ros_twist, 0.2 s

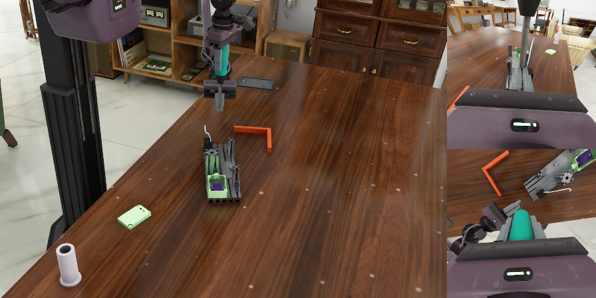R 427 71 293, 0 0 -100, -9 -100 0, 36. L 423 80 138, 33 -92 -21, -94 -34 0, 2. Base. Camera 899 -1228 873, -28 79 -54, 93 35 4

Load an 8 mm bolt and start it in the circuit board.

right_twist: {linear: {x: 0.000, y: 0.000, z: 0.000}, angular: {x: 0.00, y: 0.00, z: 0.00}}
right_gripper: {position: 0.026}
left_twist: {linear: {x: 0.010, y: -0.001, z: 0.004}, angular: {x: 0.00, y: 0.00, z: 0.00}}
left_gripper: {position: 0.000}
cmd_vel: {linear: {x: 0.000, y: 0.000}, angular: {z: 0.00}}
